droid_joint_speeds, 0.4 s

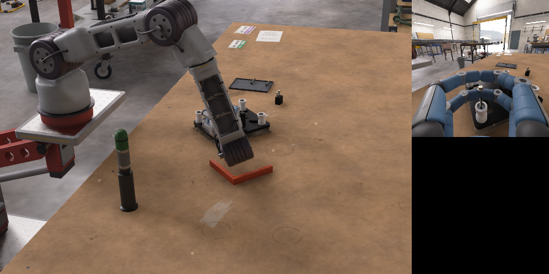R joints 11 65 93 54 104 -72, 745 116 113, -47 88 0, 88 47 0, 0, tips 18 -6 129, 18 5 129, -18 7 129, -18 -7 129. Torso joints 380. Base. Camera 1272 -1524 928, -29 84 -46, 95 31 -4

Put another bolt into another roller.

[0.00, 0.02, -0.01, 0.00, -0.01, -0.01, 1.00, 0.000, -0.004, 0.004, 0.000, 0.003, 0.002, 0.000, 0.002, 0.001, 0.000, -0.004, 0.002, 0.000, 0.000, 0.000, 0.000]
